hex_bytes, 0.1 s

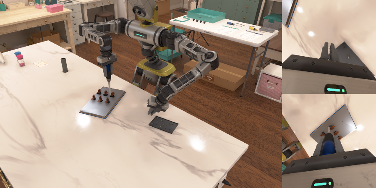R -200 696 1299, 1 100 -1, -70 -1 -71, 31. L 55 872 1139, -40 87 29, 91 40 7, 8. Base. Camera 1683, 0 54 84, 100 0 0

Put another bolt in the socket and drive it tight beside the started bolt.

70C880812800800800FFF7638D57A8756713985EB8800800800
